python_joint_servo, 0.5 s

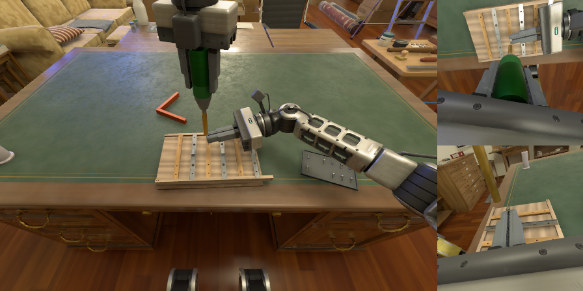R joints 48 32 -64 81 -43 57 -88, 440 19 104, -17 97 -17, 99 17 0, 2. L joints 112 18 -92 89 -69 95 53, 426 31 271, -1 0 -100, -31 -95 0, 38. Torso joints 347. Base. Head 0 50. Camera 117 0 456, 64 0 -77, 0 -100 0
right.servo_j([0.842, 0.554, -1.111, 1.412, -0.752, 1.001, -1.545])
right.gripper.move(0.002)
left.servo_j([1.954, 0.319, -1.608, 1.558, -1.204, 1.662, 0.930])
left.gripper.move(0.038)
torso.move(0.347)
base.move(0.000, 0.000, 0.000)
head.move(-0.002, 0.872)

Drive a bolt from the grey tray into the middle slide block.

right.gripper.move(0.000)
left.servo_j([1.933, 0.309, -1.621, 1.522, -1.226, 1.652, 0.901])
left.gripper.move(0.000)
